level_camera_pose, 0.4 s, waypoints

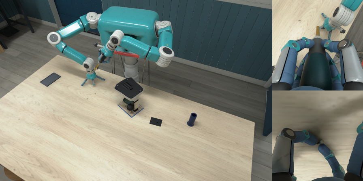R -376 1081 1076, -1 100 0, 33 0 -95, 8, tips 0 -11 110, 96 0 109, 0 11 110, -92 0 112. L -232 724 943, -55 82 16, -64 -54 55, 22, tips 0 17 123, 16 0 123, 0 -19 122, -18 0 122. Base. Camera 1079, -1 74 67, 100 1 0
R406770519499600500533500405008t500500500i500500500m500500500r500500500 L442681486445582516436446555022t500500500i500500500m500500500r500500500 B500500500

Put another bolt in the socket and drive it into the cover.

R406771519499600500532500405002t500503501m500497501r496500497 L442681486445582516436446555008t500478487i468495477m502533476r528495482
